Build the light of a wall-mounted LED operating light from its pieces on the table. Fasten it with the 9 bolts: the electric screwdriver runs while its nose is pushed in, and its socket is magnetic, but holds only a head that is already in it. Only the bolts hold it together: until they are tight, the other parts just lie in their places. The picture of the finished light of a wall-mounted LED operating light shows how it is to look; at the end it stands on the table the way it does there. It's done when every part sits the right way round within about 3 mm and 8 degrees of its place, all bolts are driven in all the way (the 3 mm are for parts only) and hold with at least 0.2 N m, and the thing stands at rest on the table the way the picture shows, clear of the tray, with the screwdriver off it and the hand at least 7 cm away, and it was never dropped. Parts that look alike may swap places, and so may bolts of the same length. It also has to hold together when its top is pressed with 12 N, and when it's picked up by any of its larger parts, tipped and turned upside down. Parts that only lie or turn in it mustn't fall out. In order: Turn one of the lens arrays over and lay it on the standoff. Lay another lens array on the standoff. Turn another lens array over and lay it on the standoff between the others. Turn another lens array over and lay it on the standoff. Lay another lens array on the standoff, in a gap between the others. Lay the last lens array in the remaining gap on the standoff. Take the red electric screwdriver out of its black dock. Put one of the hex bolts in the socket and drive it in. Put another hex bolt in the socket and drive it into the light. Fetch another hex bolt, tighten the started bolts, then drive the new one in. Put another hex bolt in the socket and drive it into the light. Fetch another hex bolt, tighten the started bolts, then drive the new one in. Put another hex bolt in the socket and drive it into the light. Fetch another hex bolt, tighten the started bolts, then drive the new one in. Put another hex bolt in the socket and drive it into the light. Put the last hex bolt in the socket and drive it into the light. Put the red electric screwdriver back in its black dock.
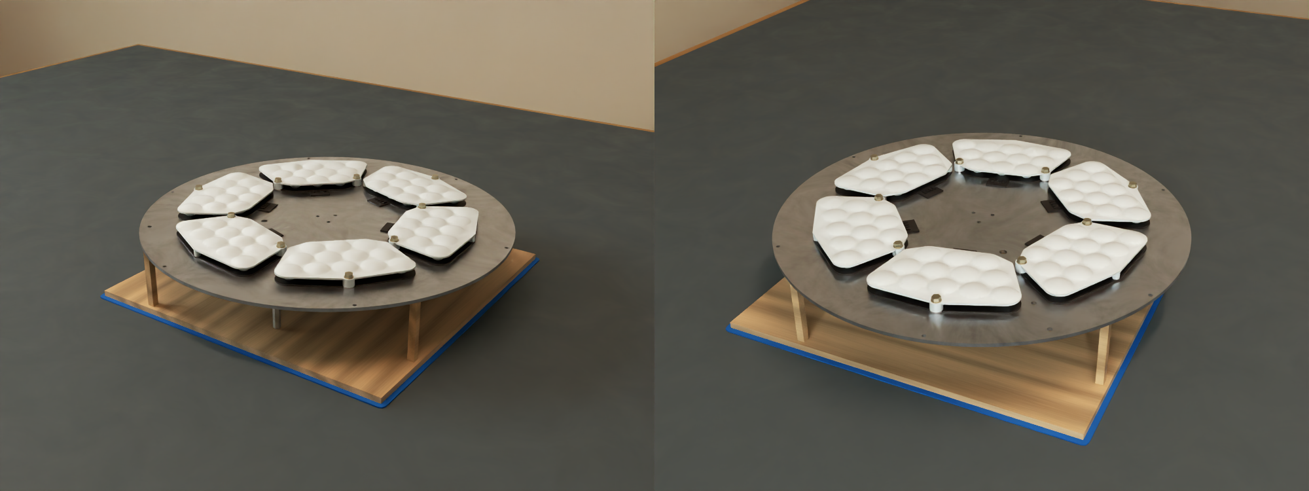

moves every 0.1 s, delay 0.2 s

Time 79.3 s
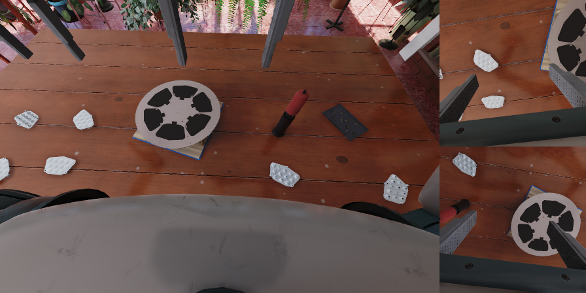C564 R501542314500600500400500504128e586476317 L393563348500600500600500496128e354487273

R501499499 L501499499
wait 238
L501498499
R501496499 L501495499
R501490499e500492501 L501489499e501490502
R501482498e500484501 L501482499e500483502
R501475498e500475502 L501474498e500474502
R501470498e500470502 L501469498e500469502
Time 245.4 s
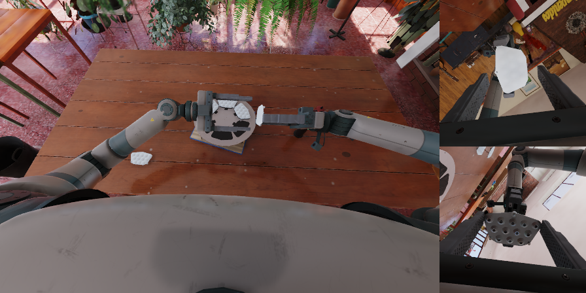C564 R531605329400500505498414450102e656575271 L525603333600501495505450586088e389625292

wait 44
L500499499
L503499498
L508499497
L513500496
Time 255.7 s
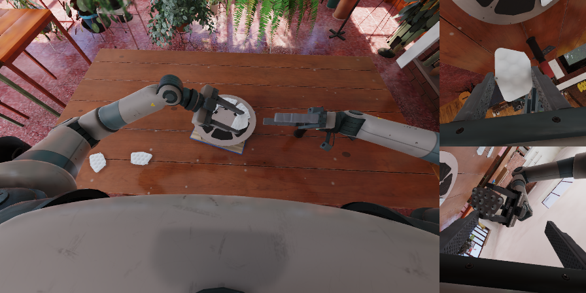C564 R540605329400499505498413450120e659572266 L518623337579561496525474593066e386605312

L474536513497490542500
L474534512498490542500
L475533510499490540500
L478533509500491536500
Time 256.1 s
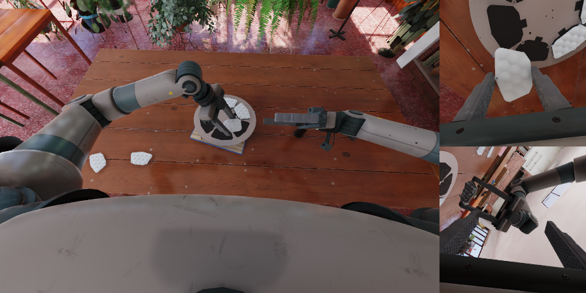C564 R540605329400499505498413450120e659572266 L510636342544590497524491597066e397596327

L482532507501492528500
L487530504501495519500
L492525501501497511500
L496518500
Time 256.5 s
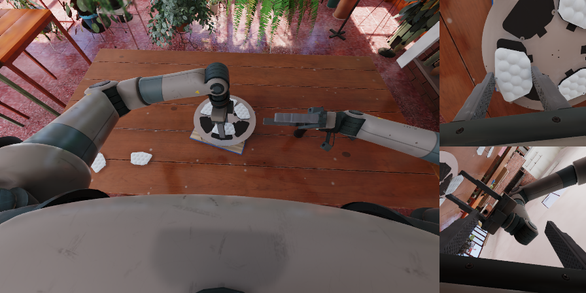C564 R540605329400499505498413450120e658572266 L504646345510600499516499599066e413591336

L498511499
hold
hold
hold
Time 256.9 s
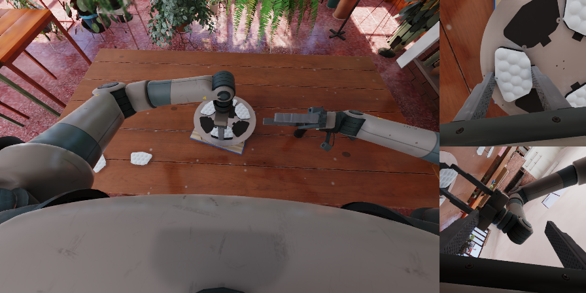C564 R540605329400499505498413450120e659572266 L502653345500600500513500599066e418592336

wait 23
L499500499
L499501499
L499502499
L499504499
L499505500
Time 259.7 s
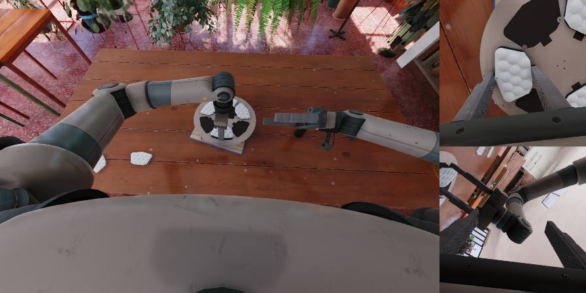C564 R540605329400499505498413450120e658572266 L502654345500600500514500599066e418593336

L499506499
L499506499
L499505499
hold
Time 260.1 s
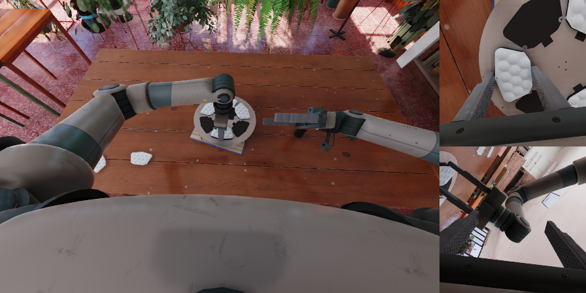C564 R540605329400499505498413450120e658572266 L502655345500600500514500599066e418593335

hold
L499500499
hold
hold
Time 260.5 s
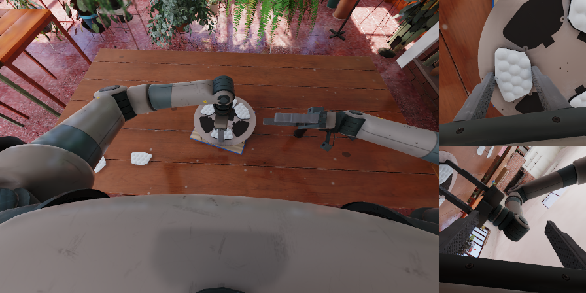C564 R540605329400499505498413450120e658572266 L502657345500600500514500599066e418594335

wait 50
L500500499500500500514
L500500499500500500512
hold
hold
hold
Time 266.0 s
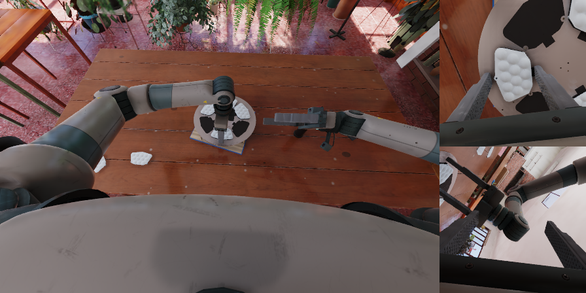C564 R540605329400499505498413450120e659572266 L502657345500600500514500599078e418594335

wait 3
L499497500
L498494500
L497488499
L496481498
L490476496
L480476494
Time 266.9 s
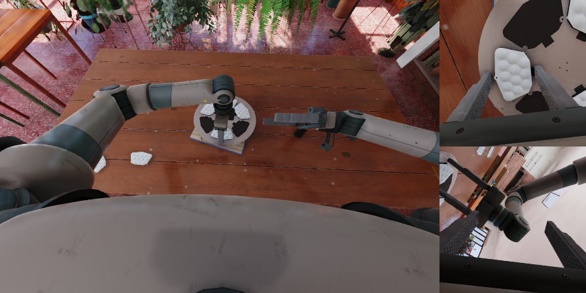C564 R540605329400499505498413450120e658572266 L502656345500600500514500599078e418593335

L466481491
L453489487
L442496484500499500500
L435502482
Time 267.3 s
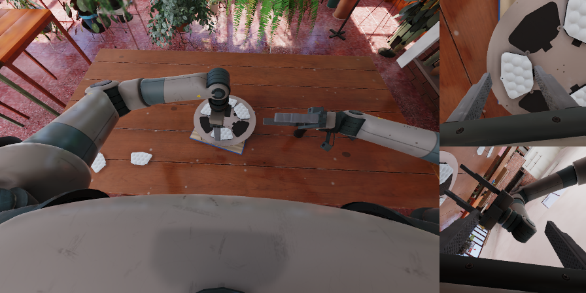C564 R540605329400499505498413450120e658572266 L497649344500600500514500599078e412590336

L432505482500499500511
L430506482
L430505482499499500500
L431504481
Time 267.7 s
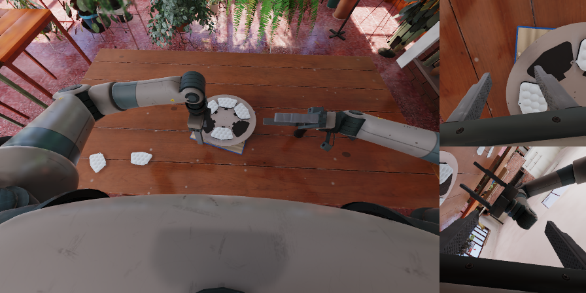C564 R540605329400499505498413450120e659572266 L480648340500600501513499599078e393589329

L433503481
L433501481
L432501481
L431502482500499500500
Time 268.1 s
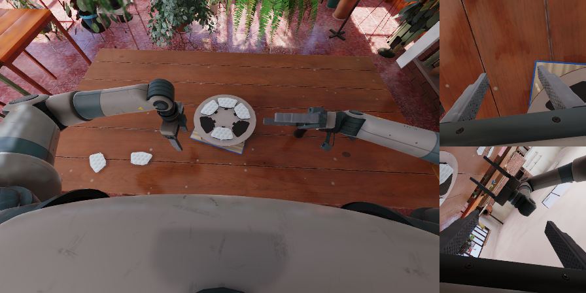C564 R540605329400499505498413450120e659572266 L455650333501600500512500599089e372585315

L430503482
L430504482
L433505482
L437508483500499501500
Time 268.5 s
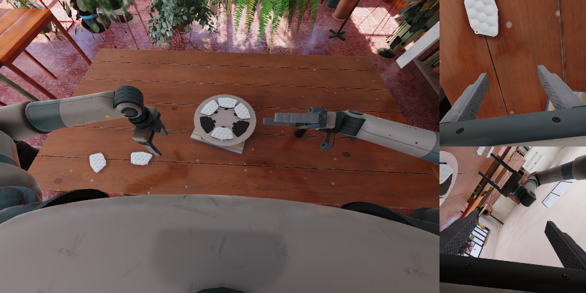C564 R540605329400499505498413450120e659572266 L433651328501600500511500599089e353577297

L446512487
L458517490
L472519494
L485518496500500500500
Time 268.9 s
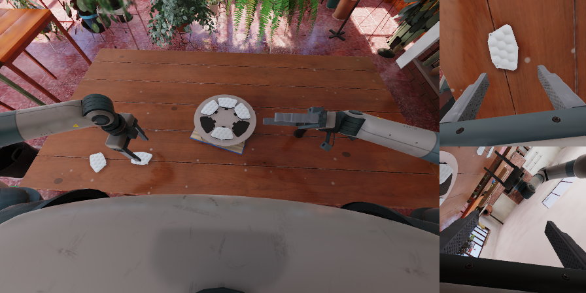C564 R540605329400499505498413450120e659572267 L415653323501600500511500599089e342567279

L494513498
L498507499
hold
hold
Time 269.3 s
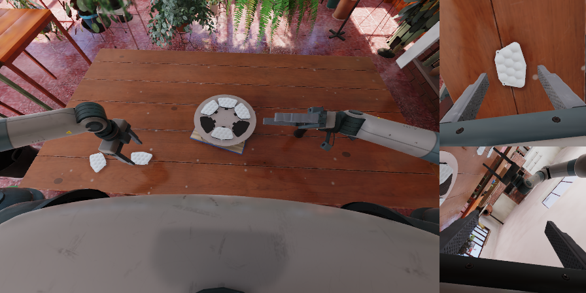C564 R540605329400499505498413450120e659572267 L405660321501600500510500599089e339565274

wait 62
L500500499
L500502499
L501506498
L501512497
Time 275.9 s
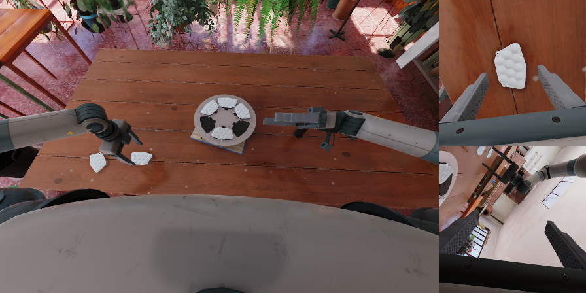C564 R540605329400499505498413450120e659572267 L405660321500600500510500599089e339566274

L501518496
L500520497
L499519498
L499516498500499500500
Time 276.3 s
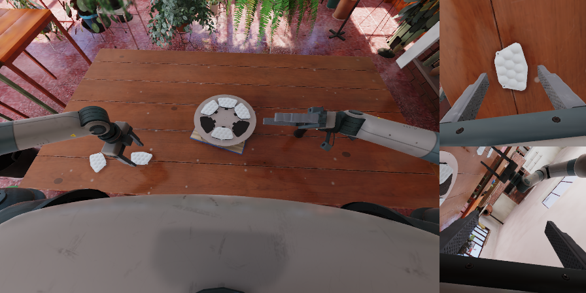C564 R540605329400499505498413450120e659572267 L405664321500600500510500599089e340567274

L500513499
L500510500
L501507499
hold
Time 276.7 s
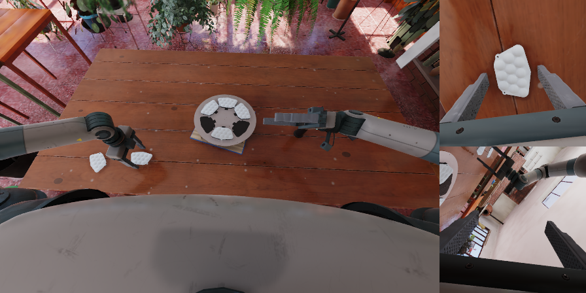C564 R540605329400499505498413450120e659572267 L405670320500600500510500600089e341570275

hold
L500500499
L500500499500500500460
L500500499500500500460
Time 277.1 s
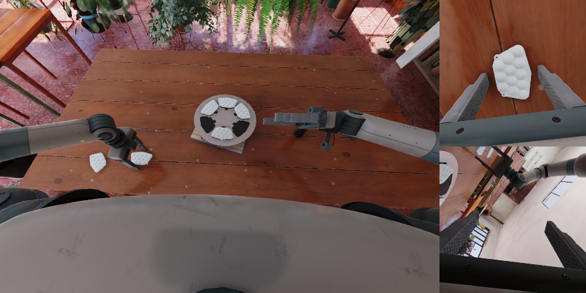C564 R540605329400499505498413450120e659572267 L405672320500600500510500600089e341571275

L500499500500500500460
L500499500500500500490
L500499500500500500490
L500499499500500500490
